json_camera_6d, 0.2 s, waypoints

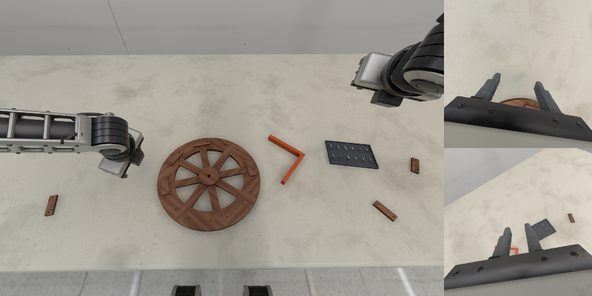R 312 -128 414, 31 -15 94, 91 32 -25, 29. L -258 38 562, -24 30 92, 32 -88 36, 71. Base. Head 0 53. Camera 548, 0 -60 -80
{"right": {"position": [0.312, -0.128, 0.414], "rotation": [0.268, -0.934, -0.234, 0.913, 0.324, -0.248], "gripper": 0.029}, "left": {"position": [-0.258, 0.038, 0.562], "rotation": [-0.916, -0.382, -0.120, 0.317, -0.876, 0.364], "gripper": 0.071}, "base": [0.000, 0.000, 0.000], "head": [0.001, 0.925]}

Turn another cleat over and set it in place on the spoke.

{"right": {"position": [0.311, -0.129, 0.414], "rotation": [0.265, -0.936, -0.232, 0.915, 0.321, -0.246], "gripper": 0.029}, "left": {"position": [-0.302, 0.051, 0.549], "rotation": [-0.974, -0.226, -0.018, 0.205, -0.915, 0.348], "gripper": 0.074}, "base": [0.000, 0.000, 0.000], "head": [-0.015, 0.925]}
